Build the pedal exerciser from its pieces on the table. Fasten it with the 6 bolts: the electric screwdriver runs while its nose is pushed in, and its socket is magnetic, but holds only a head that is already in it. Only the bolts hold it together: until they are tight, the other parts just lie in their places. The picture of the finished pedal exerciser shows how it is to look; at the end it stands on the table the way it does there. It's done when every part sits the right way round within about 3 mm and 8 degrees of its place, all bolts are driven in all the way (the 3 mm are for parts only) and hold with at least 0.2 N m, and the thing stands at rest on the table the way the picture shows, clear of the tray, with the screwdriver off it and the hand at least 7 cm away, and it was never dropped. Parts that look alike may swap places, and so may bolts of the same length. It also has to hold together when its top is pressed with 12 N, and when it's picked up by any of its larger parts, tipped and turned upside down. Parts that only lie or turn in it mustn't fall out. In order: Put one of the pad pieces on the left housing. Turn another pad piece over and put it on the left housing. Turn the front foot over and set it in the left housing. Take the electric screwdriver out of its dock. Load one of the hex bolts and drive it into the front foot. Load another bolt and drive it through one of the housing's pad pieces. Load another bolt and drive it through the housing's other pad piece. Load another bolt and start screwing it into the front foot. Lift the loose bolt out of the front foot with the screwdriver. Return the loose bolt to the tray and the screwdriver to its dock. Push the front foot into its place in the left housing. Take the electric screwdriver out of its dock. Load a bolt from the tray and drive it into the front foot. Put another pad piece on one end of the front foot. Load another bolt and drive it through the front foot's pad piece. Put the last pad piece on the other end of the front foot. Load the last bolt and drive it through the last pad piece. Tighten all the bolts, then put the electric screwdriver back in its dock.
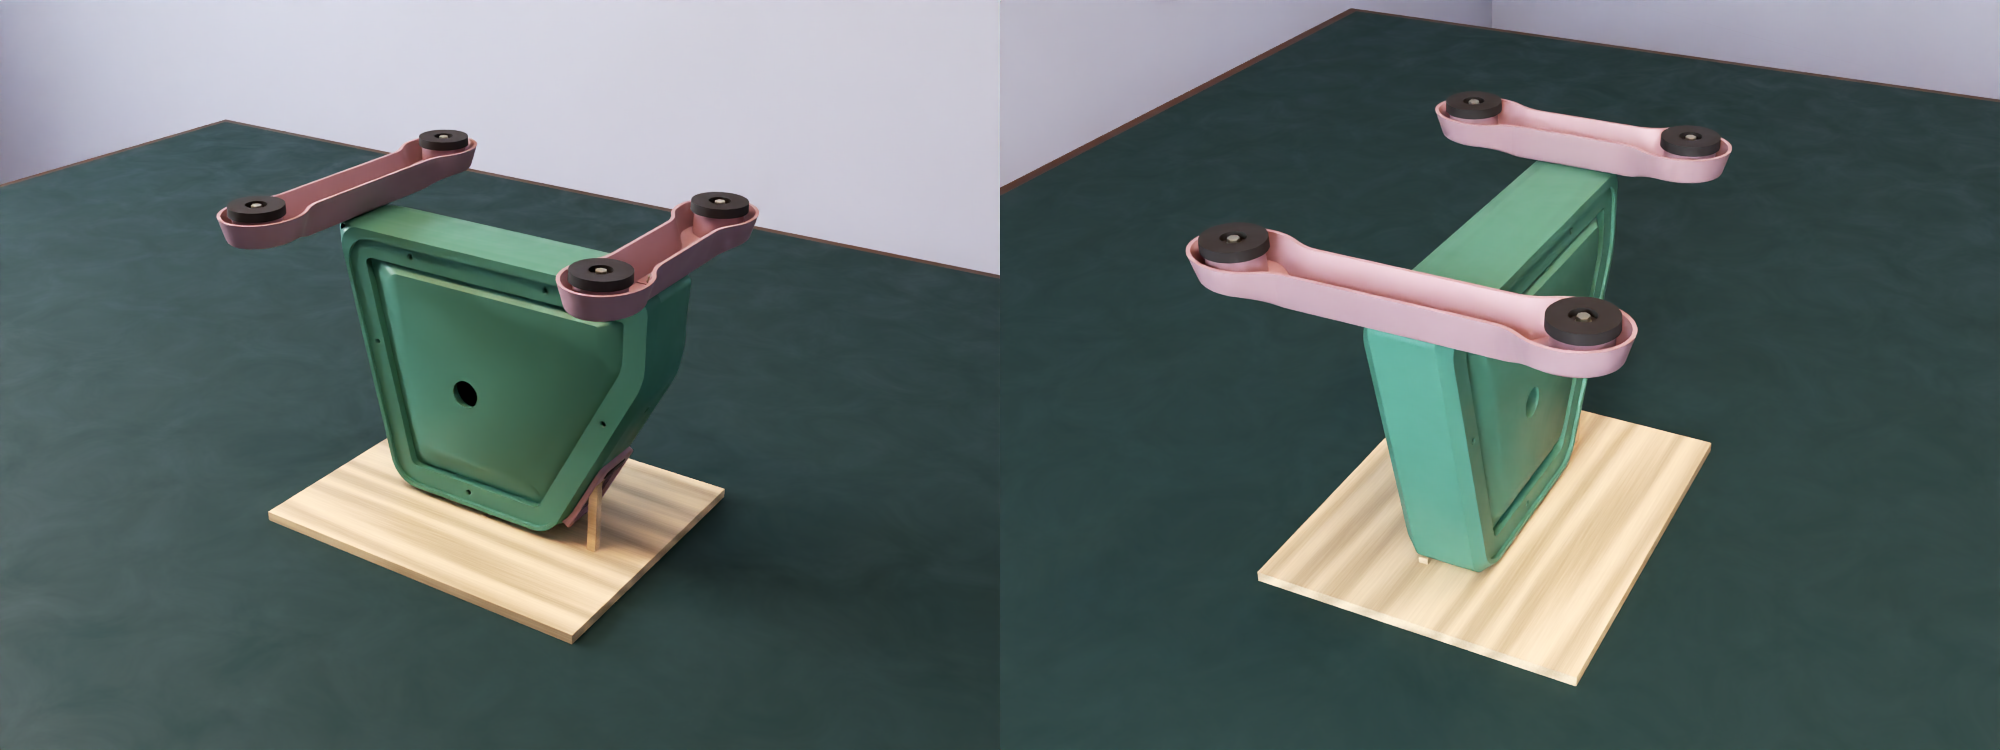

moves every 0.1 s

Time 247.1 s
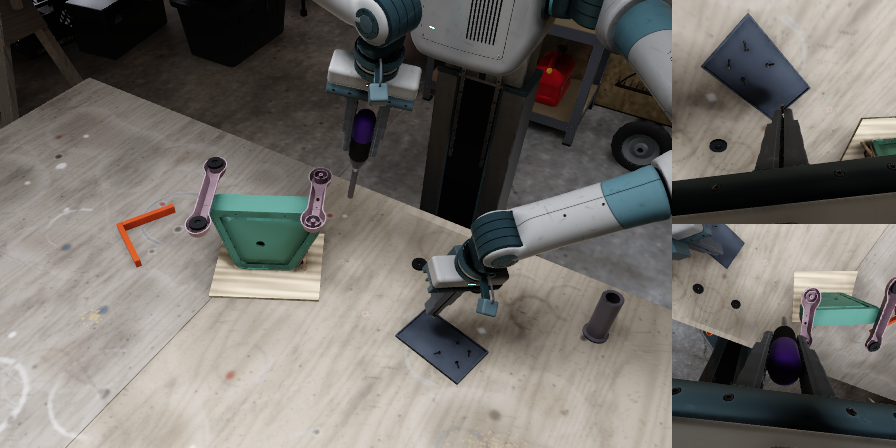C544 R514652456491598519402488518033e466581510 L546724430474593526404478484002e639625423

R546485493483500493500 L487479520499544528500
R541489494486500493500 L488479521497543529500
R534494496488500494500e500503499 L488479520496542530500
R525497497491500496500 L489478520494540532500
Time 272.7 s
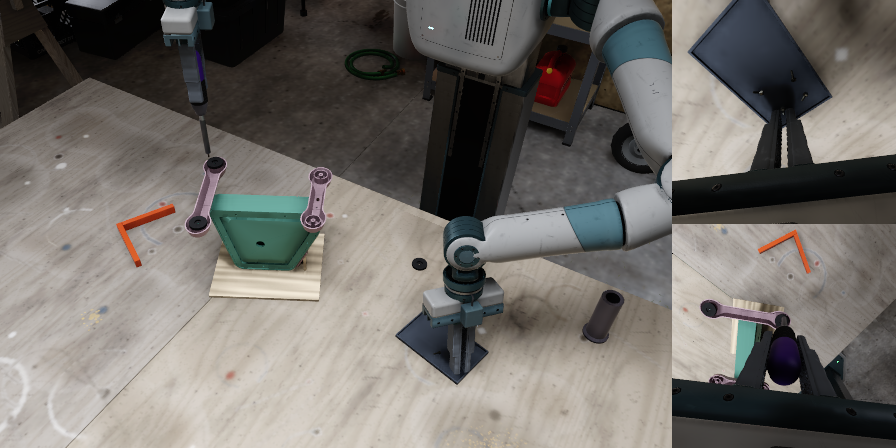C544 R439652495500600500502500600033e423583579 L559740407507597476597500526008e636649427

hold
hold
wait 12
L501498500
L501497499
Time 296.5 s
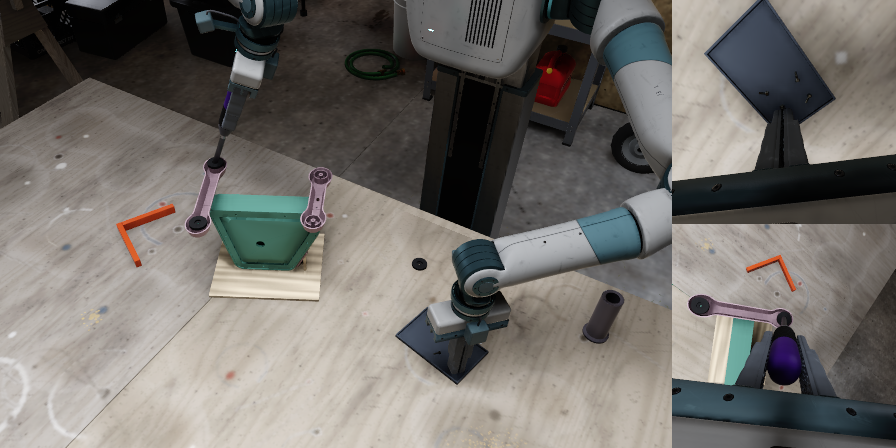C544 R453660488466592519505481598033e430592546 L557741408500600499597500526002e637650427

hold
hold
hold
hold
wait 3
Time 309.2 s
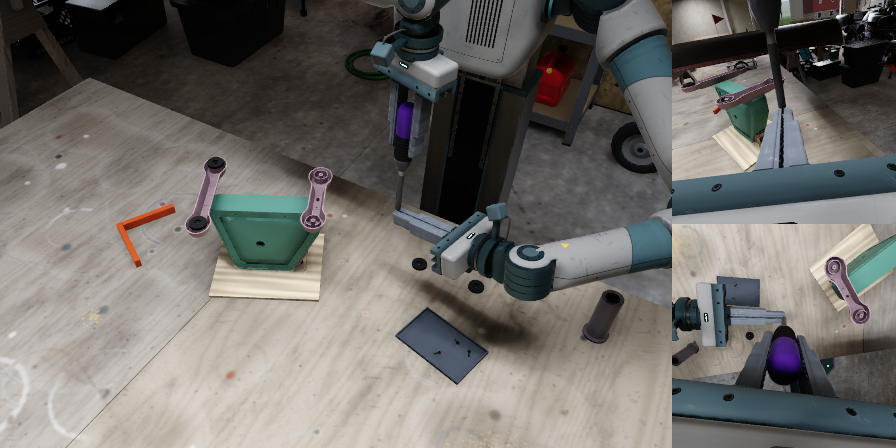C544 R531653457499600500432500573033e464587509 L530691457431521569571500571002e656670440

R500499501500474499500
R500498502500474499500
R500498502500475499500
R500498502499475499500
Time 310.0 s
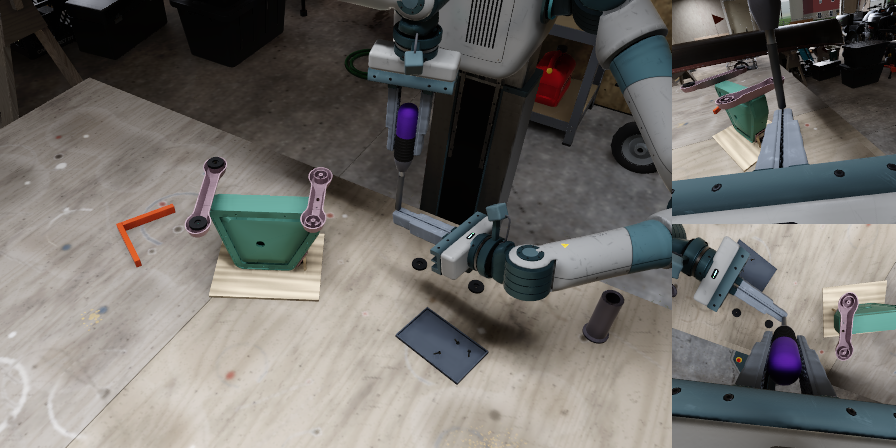C544 R530653457499600500403499526033e463591508 L530691457431521569571500571001e656670440

R501499502
R501499502500495499500
hold
hold
hold
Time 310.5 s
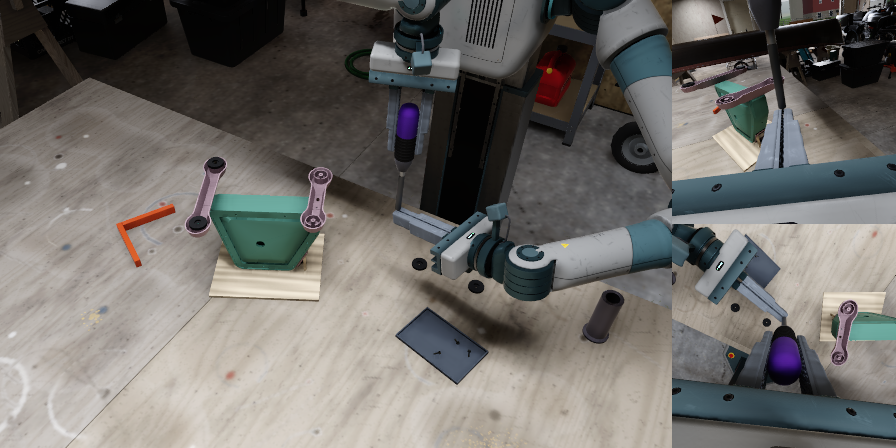C544 R531653457499600500402499519033e463592508 L530691457431521569571500571002e656669439

R500499502
hold
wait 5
L499499502500500500514
L499499502500500500510
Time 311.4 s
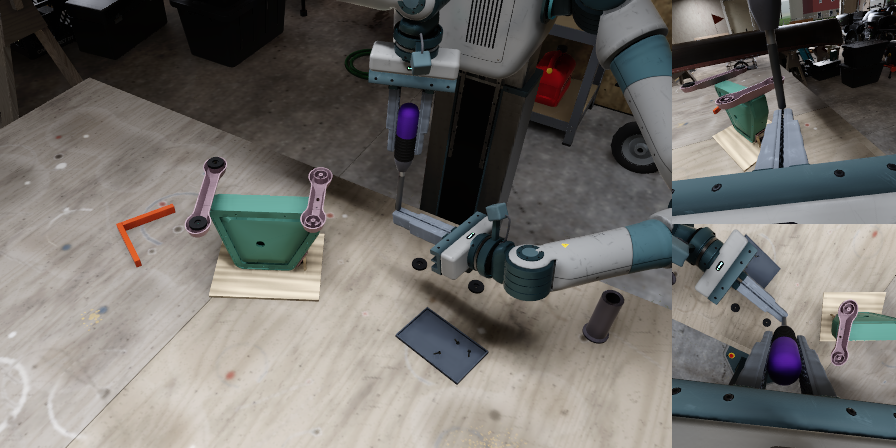C544 R531653457499600500402499519033e463592508 L530691457431521569571500571002e656669439

hold
hold
hold
hold
hold
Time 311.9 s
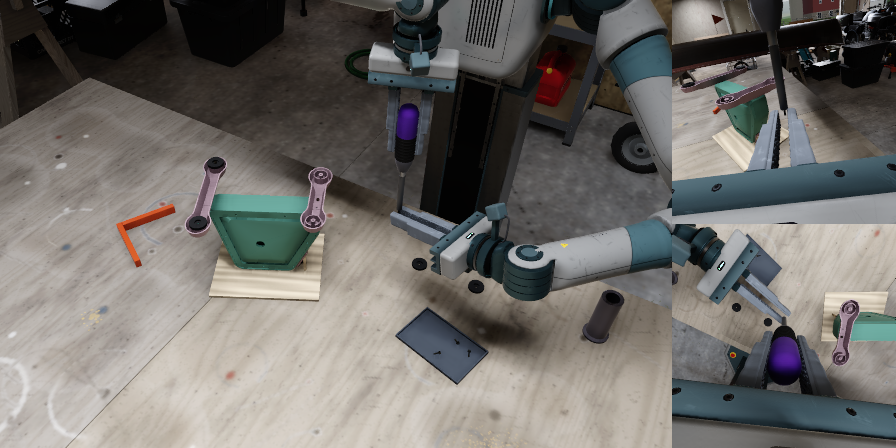C544 R531653457500600500402500519033e463592508 L530691457431521569571500571012e656669439

hold
hold
hold
hold
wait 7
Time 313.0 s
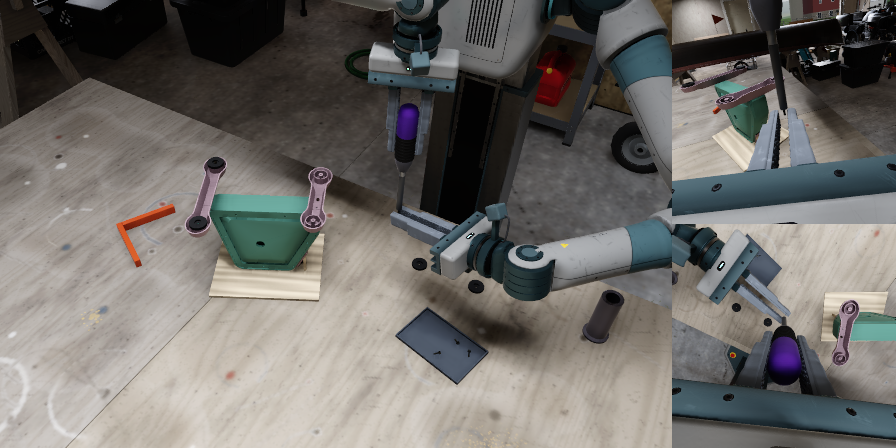C544 R531653457500600500402500519033e463592508 L530691457431521569571500571012e656669439

hold
hold
hold
hold
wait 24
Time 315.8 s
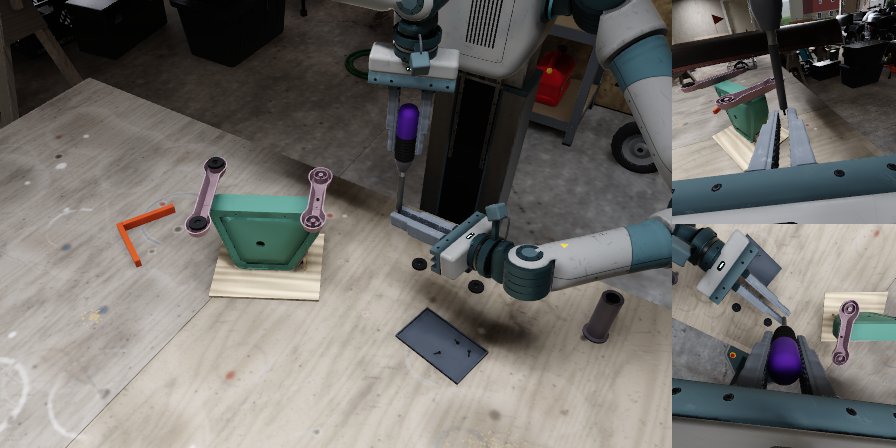C544 R531653457500600500402500519033e463592508 L530691457431521569571500571012e656669439

hold
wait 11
L500499501
R500497502 L502499500
R499495502 L503500499
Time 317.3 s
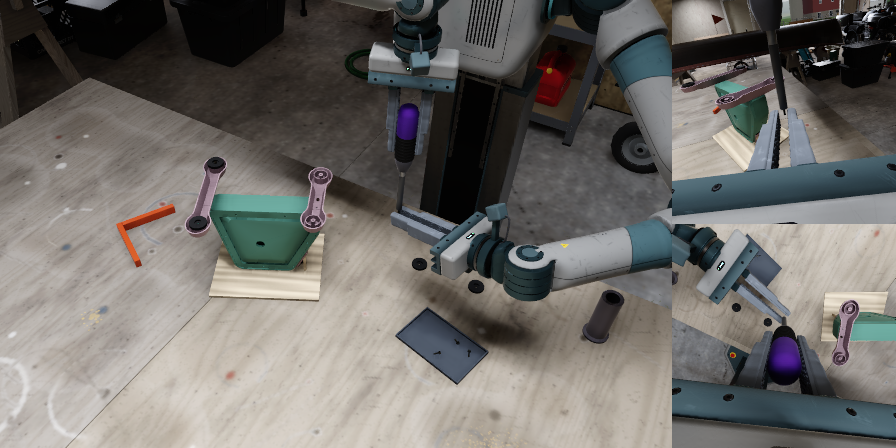C544 R531653457500600500402500519033e463592508 L530691456431521569571500571012e656669439

R497492501 L506500497
R492489501499501500500 L508502494501499498497
R484487500499502500500 L511505491502498493500
R476487500499504500500 L512508489505497488500
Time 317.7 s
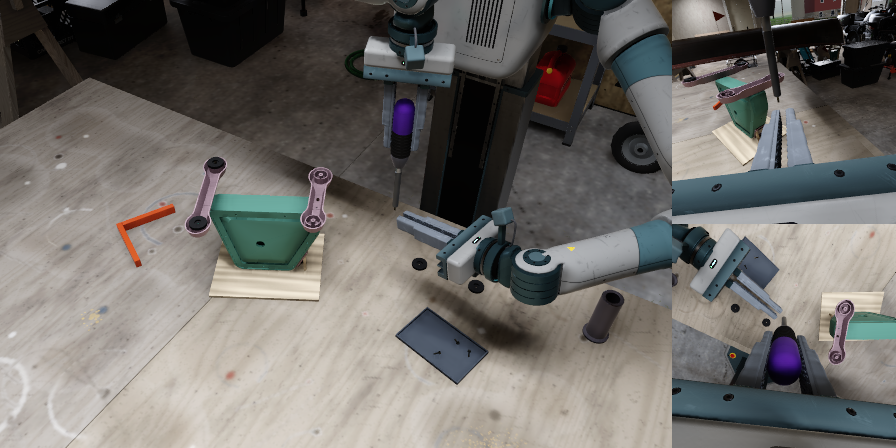C544 R528651457500600500402500520033e462591509 L533692454431522569570496571007e658668439

R466487499500505500500 L513512487507495480500
R459487498500507500500 L512515486510493473500
R453488497500508500500 L513517486512490466500
R450489498500509500500 L512519487514487461500
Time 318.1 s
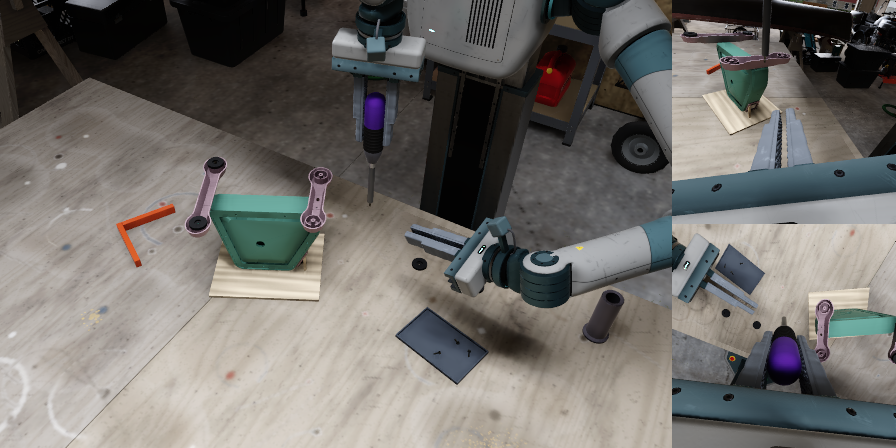C544 R517648456500600500404500526033e456590514 L536696450433532567562474574007e659662437

R448492497500509500500 L513520488515484458500
R447494497500509500500 L513520488515482458500
R447497496500509501500 L513520487514479458500
R447499497500509501500e482503518 L512520486513478459500e492468487
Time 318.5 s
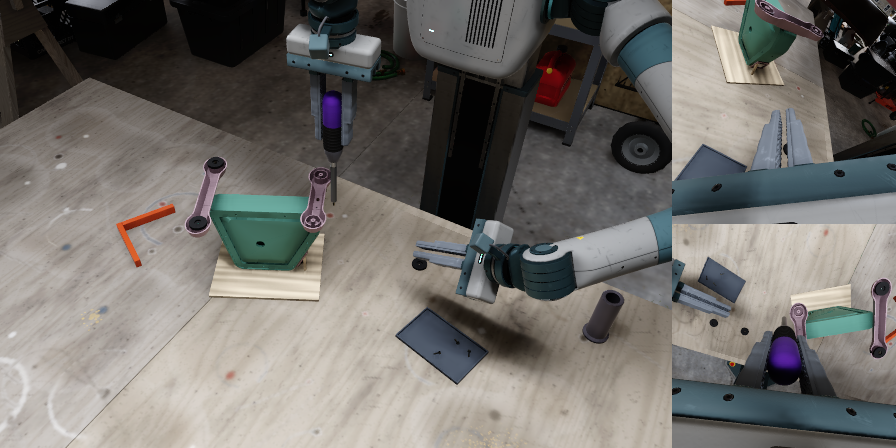C544 R501646454500600500407500536033e449591520 L540703446440550563529440575007e659653433

R446500497500509501500 L513520485511476459500
R446501498499509500500 L514519485510474460500
R445501499499509500500 L514519485509472460500
R444502499499509500500 L514519486508470461500
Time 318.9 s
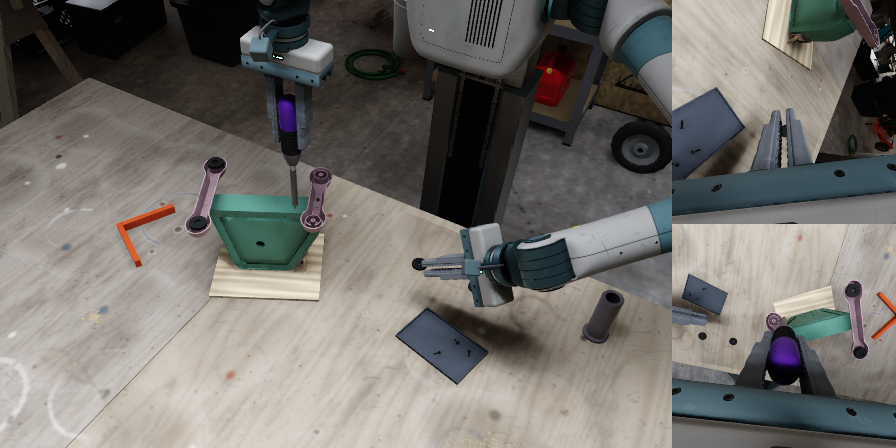C544 R484647453500600500410500545033e443593526 L544709441450567555480429567007e657643430

R445502498500508500500 L514519485507469463500
R445503497500509501500 L515519485506467464500
R446503496500509501500 L515518484504466465500
R447502496500509501500 L515517484503464466500
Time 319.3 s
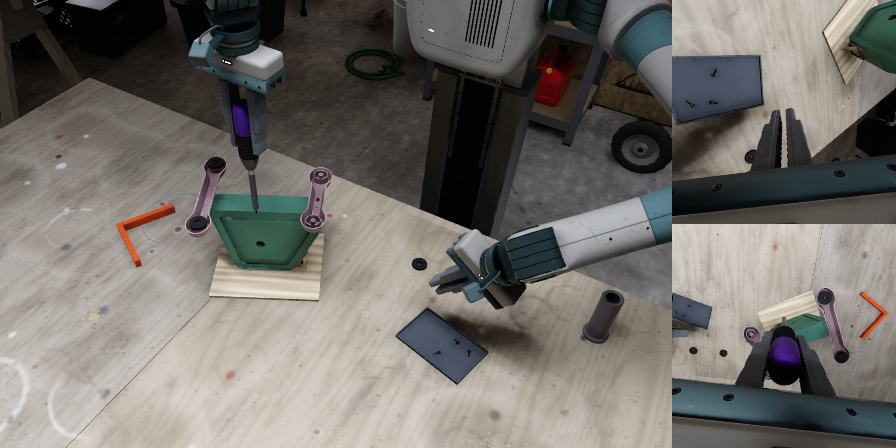C544 R465648451500600500416500554033e439595531 L549716435464582544429445543007e654636427

R447501496500509500500 L515516484501463467500
R448502497500509500500 L515517485500462469500
R450503497499508500500 L515518485498461470500
R454505498499507501500 L515518485497461472500e475484493
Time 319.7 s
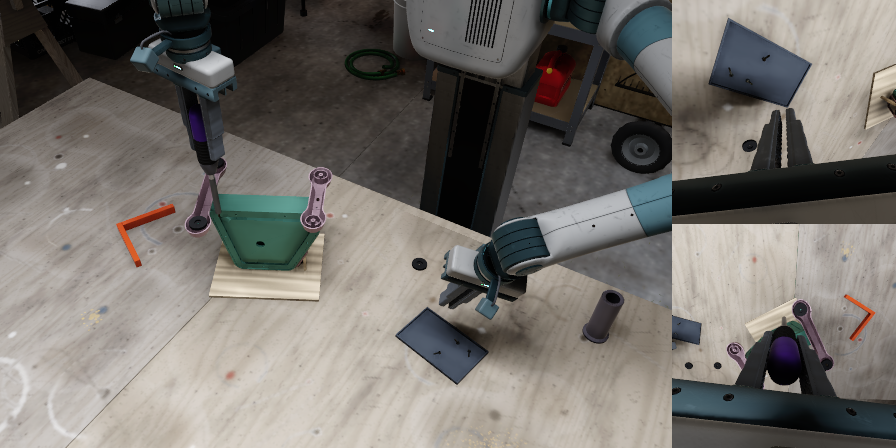C544 R449650449500600500421500562033e437597533 L554722430478592533404474508007e648630425

R462505499499506501500e499503500 L513518486496463475500
R470505500500505501500 L511518488495467479500
R480503501 L509517491495473483500
R488502501500502501500 L508517494496479487500
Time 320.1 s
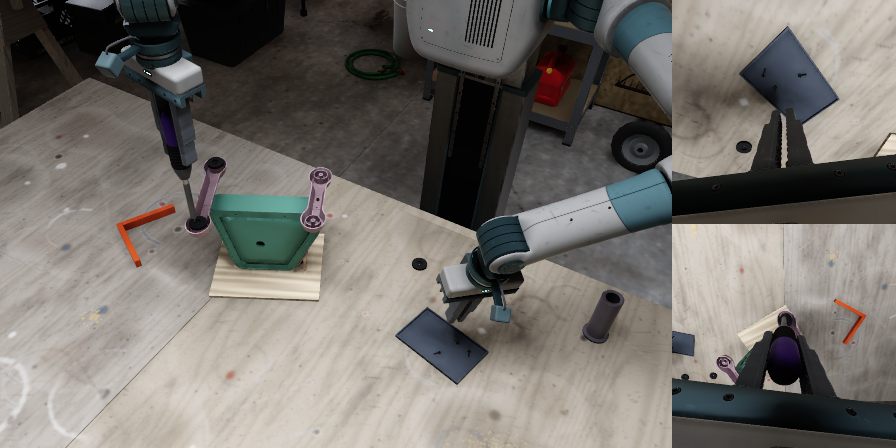C544 R439652449500600500424500565033e436597533 L557728427490597523403496474007e642626423

R494501501 L505513496497487492500
L504510497498493496500
hold
hold
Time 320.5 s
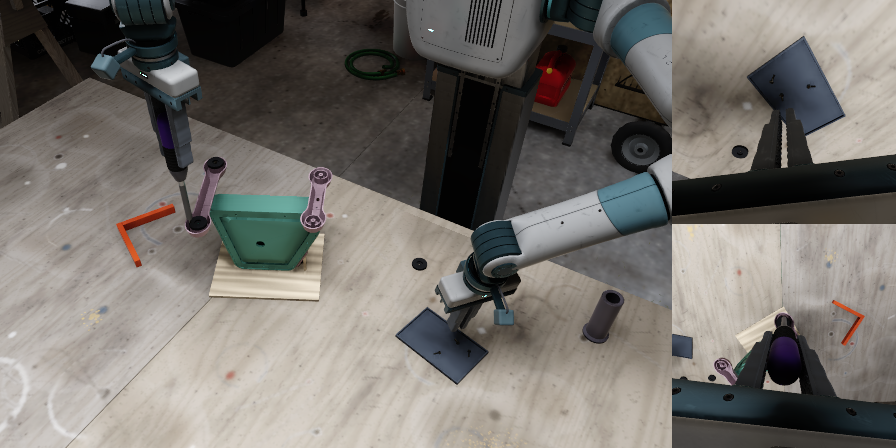C544 R438652448499600500425499566033e436598533 L559731425493598520406500466007e639627423

hold
hold
hold
hold
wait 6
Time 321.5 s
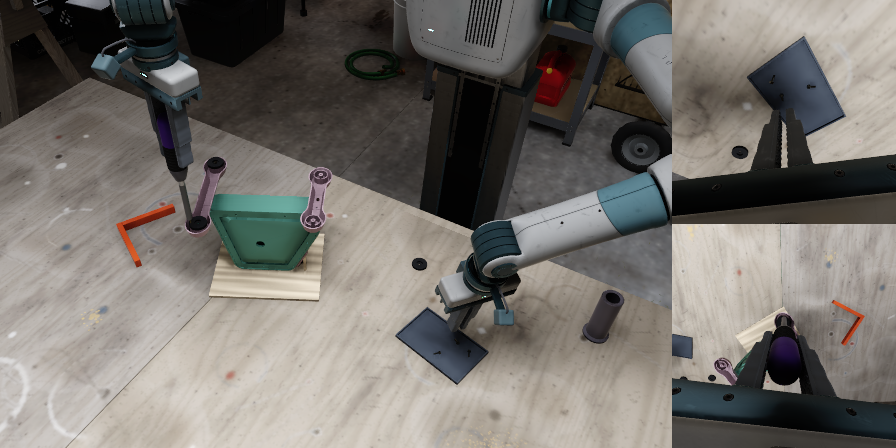C544 R438652448499600500425499566033e436598533 L559731425493598520406500466007e639627423

L500499501500499500500
hold
hold
hold
hold
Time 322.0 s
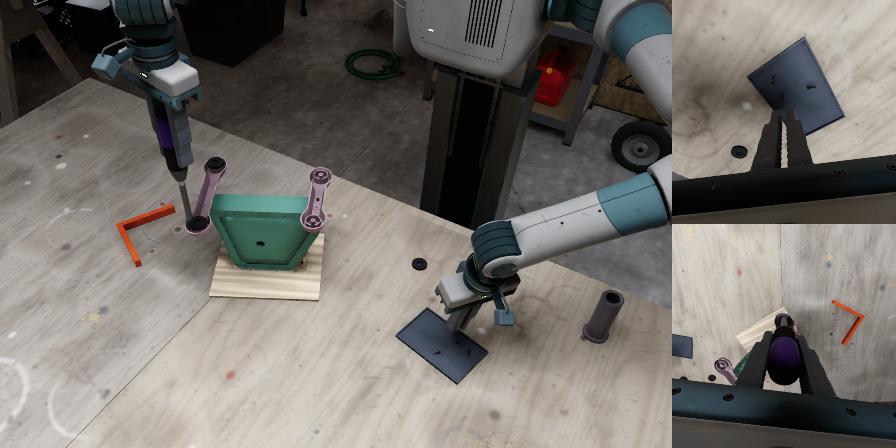C544 R438652448499600500425499566033e436598533 L558732425493598520406500465007e639627423

hold
hold
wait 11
L500501501499498499500
L500503500498495498500
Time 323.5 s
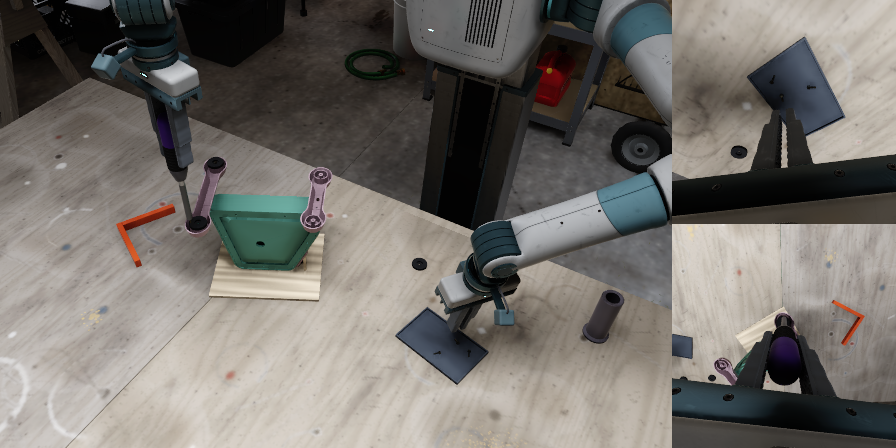C544 R438652448499600500425499566033e436598533 L558732425493598520406500465007e639627423

L500505500497492498500
L500506500496491497500
L501506500496490497500
L500506500495490497500
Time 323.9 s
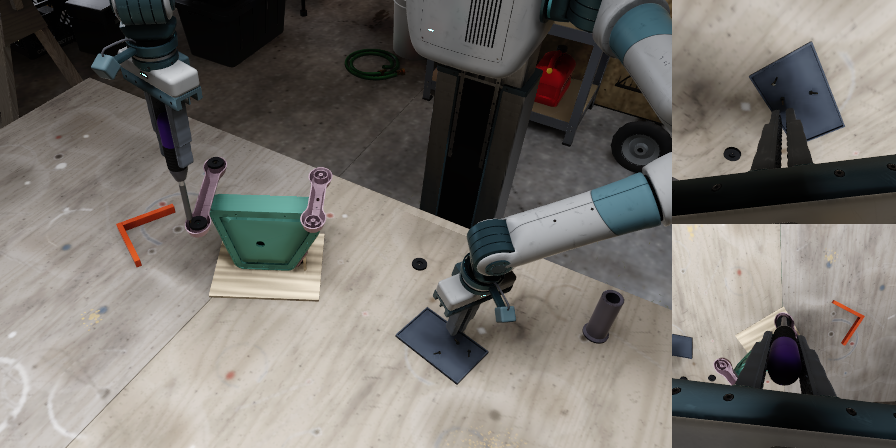C544 R438652448499600500425499566033e436598533 L558734425494599516410502457007e637627423

L500506500495490498500
L499506500495490498500
L499506500496490498500
L498506500496490498500
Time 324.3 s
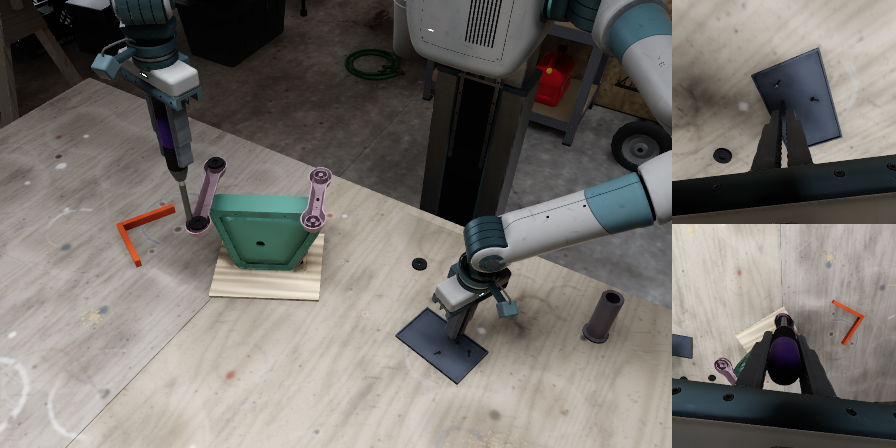C544 R438652448499600500425499566033e436598533 L558736425495599510416502446007e636627423

L499506500496490498500
L499506500496490498500
L500506501496492499500
L500506501497494499500
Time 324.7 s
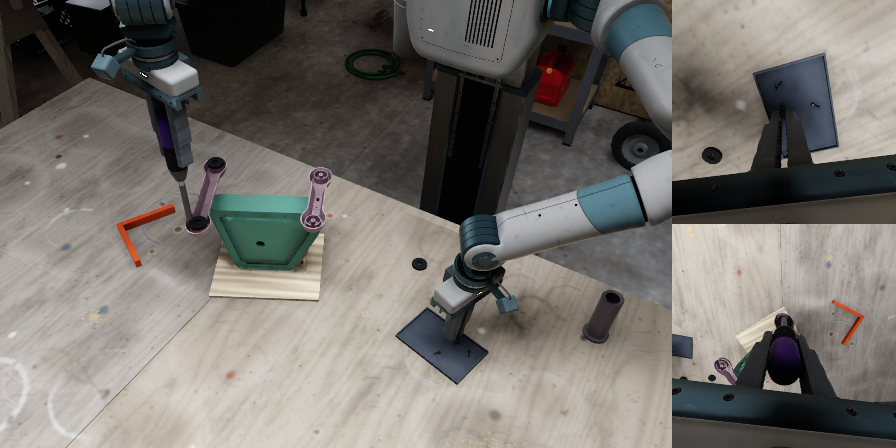C544 R438652448499600500425499566033e436598533 L558738424497600505422501438007e634628423

L501505501
L501505501
L501505501
L501506501
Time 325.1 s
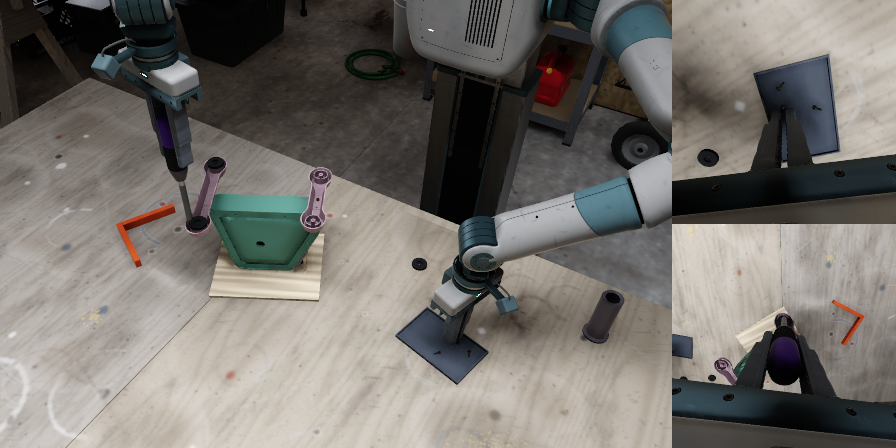C544 R438652448499600500425499566033e436598533 L558740424497600504423501436007e633629423

L500506501
L500506501
L500499501
hold
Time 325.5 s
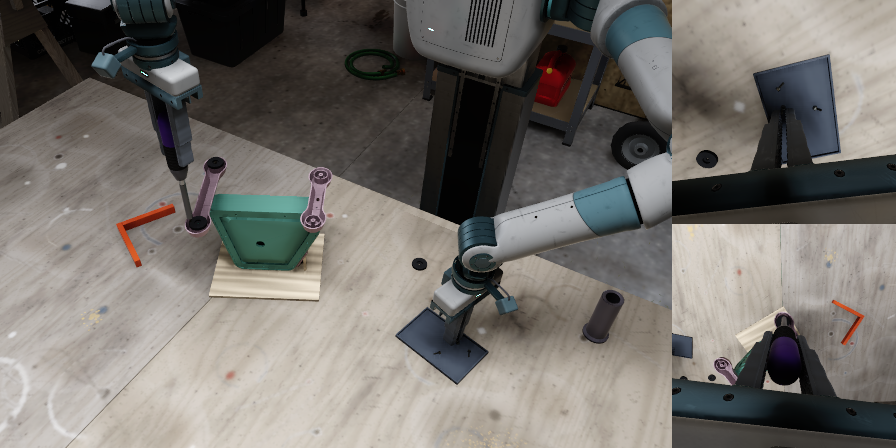C544 R438652449499600500425499566033e436598533 L558741424497600504423500436007e633630423

hold
hold
hold
hold
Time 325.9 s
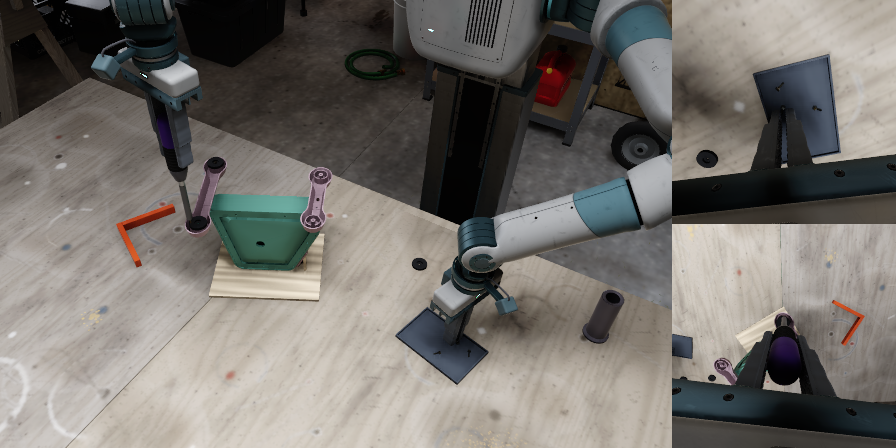C544 R438652448499600500425499566033e436598533 L558741424497600504423501436007e633630423

hold
L501499501
hold
hold
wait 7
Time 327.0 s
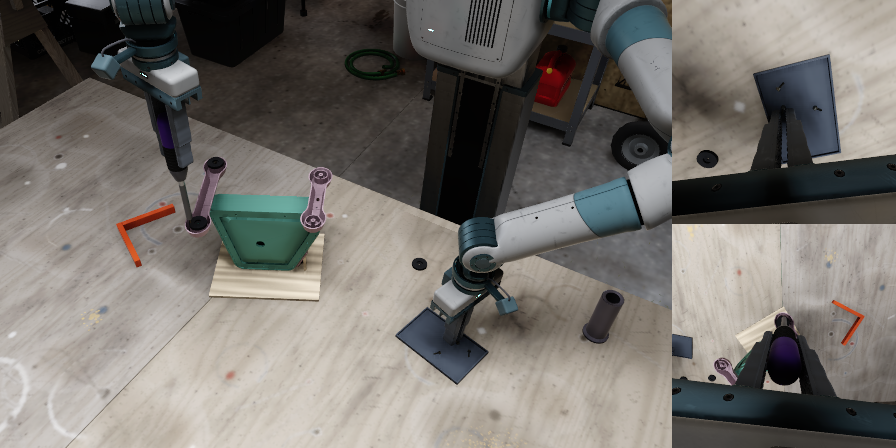C544 R438652448499600500425499566033e436598533 L558741424497600504423500436007e633630423

hold
hold
hold
hold
L500499501500500500497
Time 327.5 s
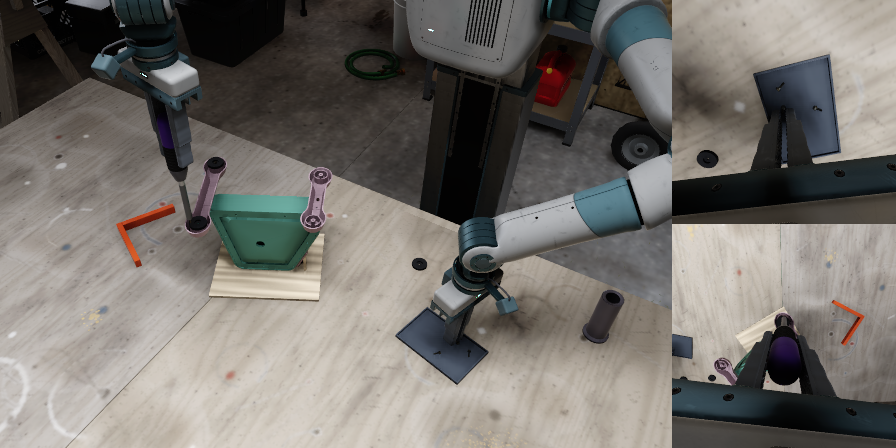C544 R438652448499600500425499566033e436598533 L558741424497600504423500436007e633630423

hold
hold
hold
hold
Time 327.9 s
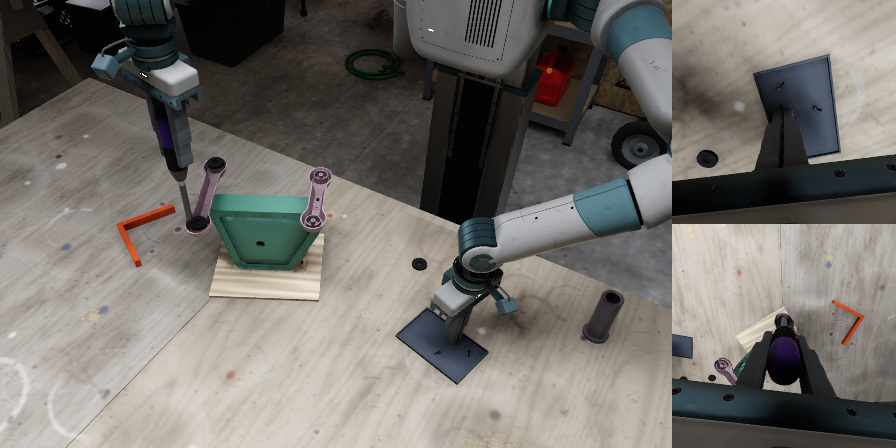C544 R438652448499600500425499566033e436598533 L558741424497600505423501436002e633630423

L501499501500500500496
hold
hold
L500499501500500500508
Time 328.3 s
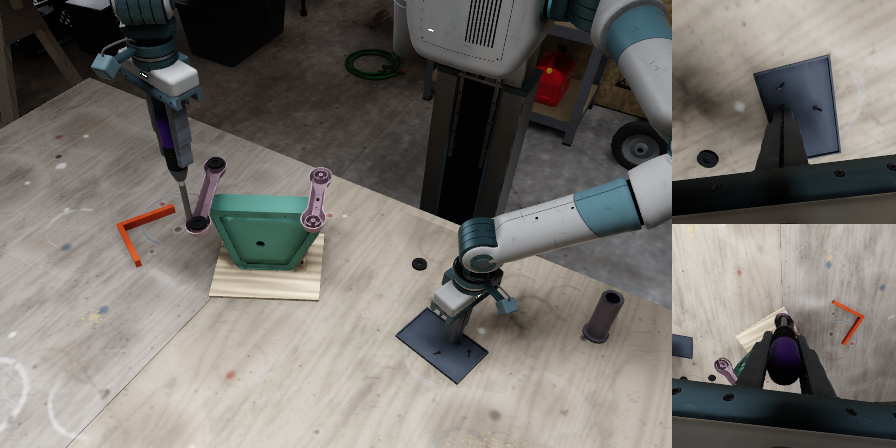C544 R438652448499600500425499566033e436598533 L558741424497600505423501436002e633630423

L500499501
hold
L500499501500500500508
hold
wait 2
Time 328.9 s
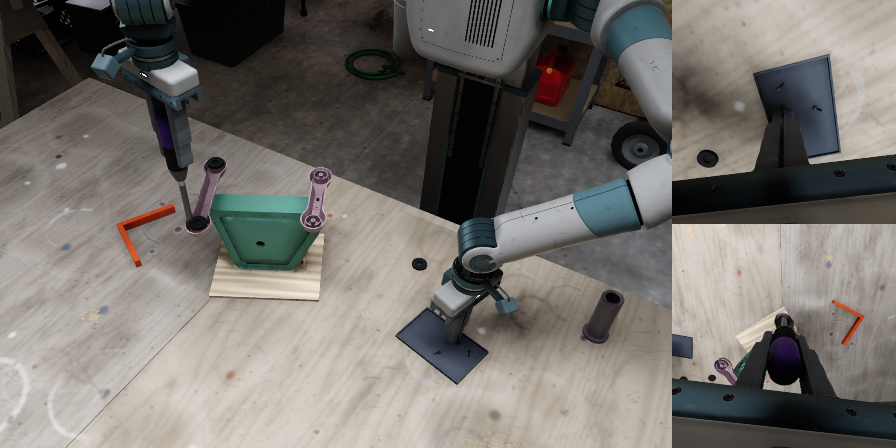C544 R438652448499600500425499566033e436598533 L558741424497600505423501436002e633630423

hold
hold
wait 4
L501499501500500500492
L501498501
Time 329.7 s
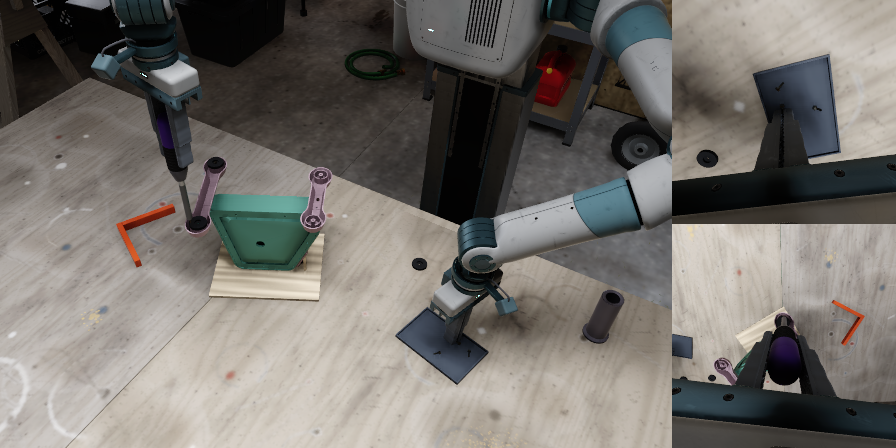C544 R438652448499600500425499566033e436598533 L558741424497600505423501436002e633630423

L501497502
hold
hold
L500499501
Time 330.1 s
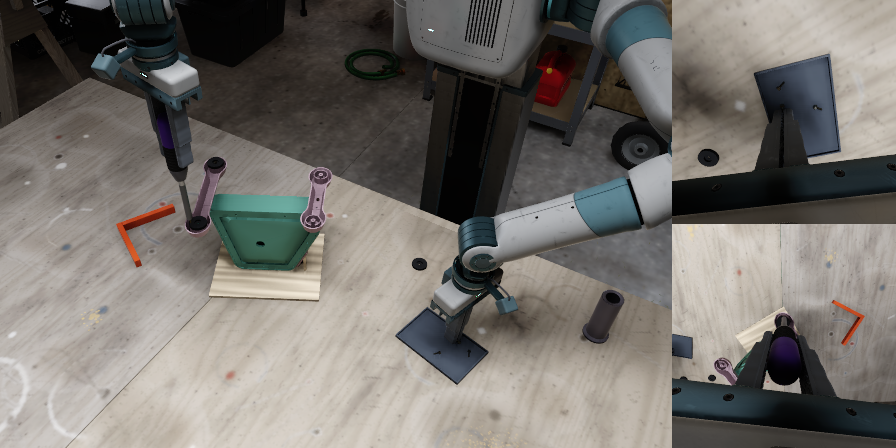C544 R438652448499600500425499566033e436598533 L558740425497600505423501436002e633629423

hold
hold
hold
hold
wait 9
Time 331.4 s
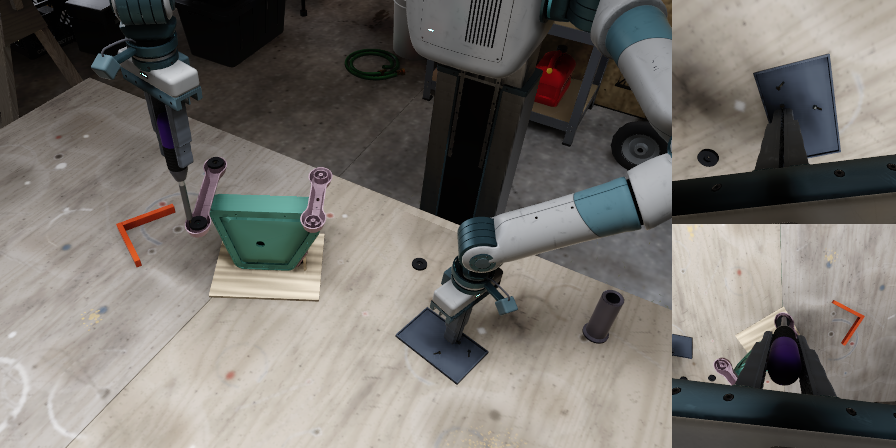C544 R438652448499600500425499566033e436598533 L558740425497600505423501436002e633630423

hold
hold
hold
hold
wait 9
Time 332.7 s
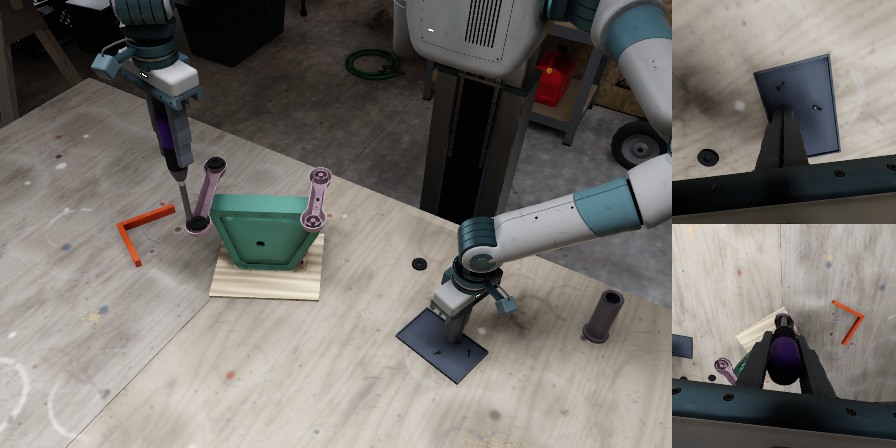C544 R438652448499600500425499566033e436598533 L558740425497600505423501436002e633630423

hold
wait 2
R502499503
R503499504
R505501507
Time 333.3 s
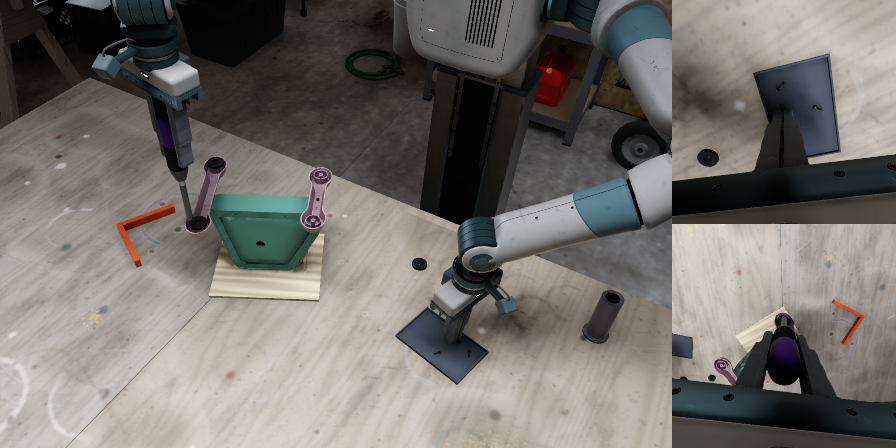C544 R438652449499600500425499566033e436598534 L558740425497600505423501436002e633630423

R506503509
R506504509
R505504507
R504502505
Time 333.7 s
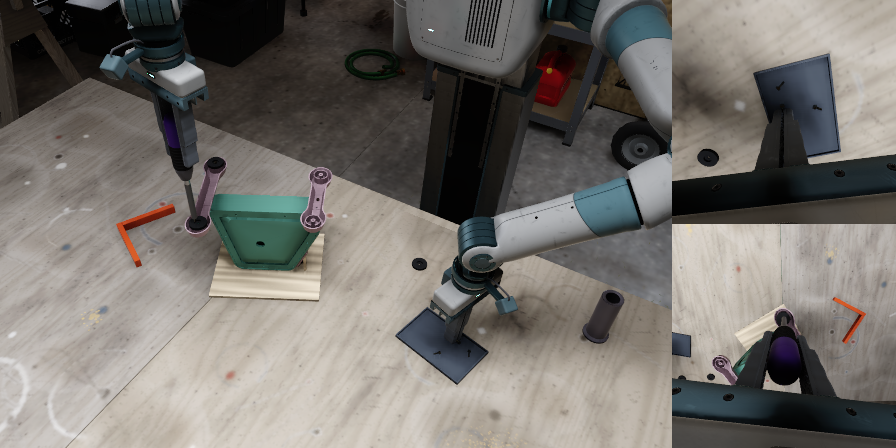C544 R440654451499600500425499566033e435598536 L558740425497600505423501436002e633630423

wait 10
R501498501
hold
hold
hold
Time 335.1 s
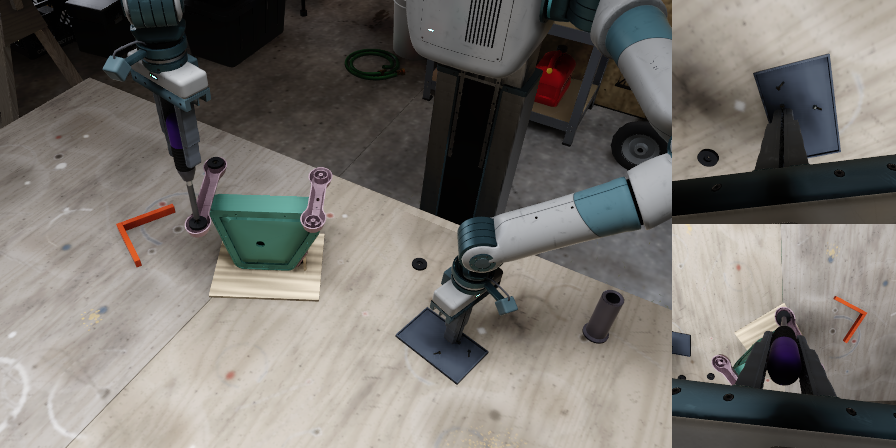C544 R440654451499600500425499566033e434599536 L558740425497600505423501436002e633630423

R501498501
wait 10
R501500502
R501501502
R500502502
R500501502
